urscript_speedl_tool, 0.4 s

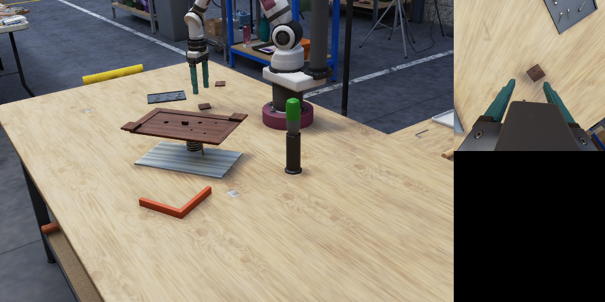R -127 581 1666, 0 100 -1, 47 1 88, 61. Camera 667, -3 45 89, 100 6 0

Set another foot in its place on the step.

speedl(in_tool([-0.011, 0.043, 0.019, 0.02, 0.02, 0.02]), a=5)
rq_move(60)
